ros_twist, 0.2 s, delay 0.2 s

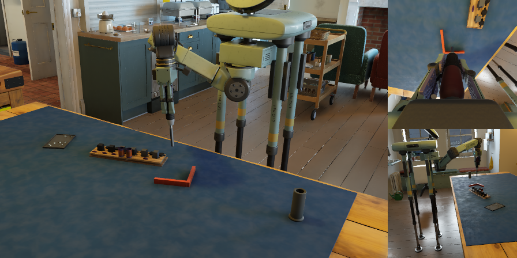R 650 -62 280, -2 8 -100, -94 -35 -1, 30. Base. Camera 1690 680 707, -79 -49 -37, -53 85 2

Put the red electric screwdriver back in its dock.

twist: {linear: {x: -0.006, y: 0.228, z: 0.010}, angular: {x: -0.05, y: -0.01, z: 0.00}}
gripper: {position: 0.001}
cmd_vel: {linear: {x: 0.000, y: 0.000}, angular: {z: 0.00}}
